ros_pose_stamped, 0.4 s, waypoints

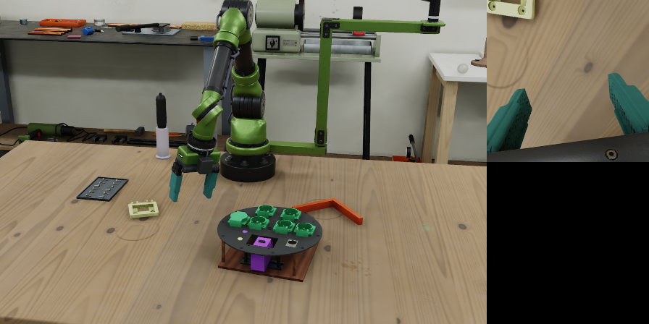R 378 -88 848, -3 -21 -98, -65 75 -14, 84. Camera 1726 242 1466, -92 -14 -36, -15 99 1
pose: {position: {x: 0.3779, y: -0.0878, z: 0.8481}, orientation: {x: 0.343, y: -0.933, z: 0.094, w: 0.052}}
gripper: {position: 0.0843}

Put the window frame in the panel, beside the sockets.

pose: {position: {x: 0.3265, y: -0.2161, z: 0.8099}, orientation: {x: 0.198, y: -0.980, z: 0.006, w: 0.002}}
